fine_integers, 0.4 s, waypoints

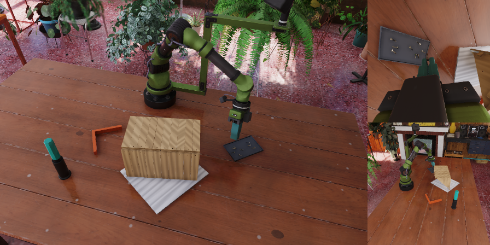R 254 411 98, 33 2 -94, 88 -37 30, 6. Camera 1028 377 887, -70 -17 -70, -25 97 2
25362,41110,9839,24275,16487,4307,602

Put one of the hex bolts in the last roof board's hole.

29707,37899,14569,16978,20161,5233,41
